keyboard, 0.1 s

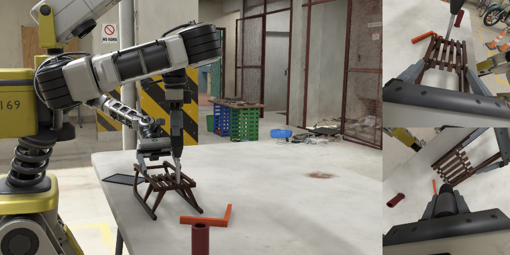R -42 197 1158, 3 100 1, 2 -1 100, 37. L -95 340 1277, 30 52 -80, -93 0 -36, 103. Base. Camera 447, 0 16 99, 100 0 0

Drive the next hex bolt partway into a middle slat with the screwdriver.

R> r5 x10
